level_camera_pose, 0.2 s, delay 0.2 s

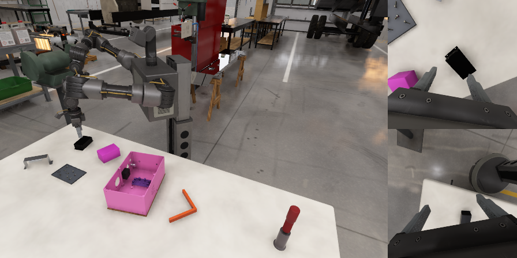R -711 615 1351, 0 100 0, 100 0 10, 110. L -648 723 1088, 0 100 0, -41 0 91, 73. Base. Camera 838, 2 53 85, 100 -4 0
R322654588500600500600500510110 L338681522500600500459500591073 B500500500

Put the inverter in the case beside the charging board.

L335689525500600500408500539072
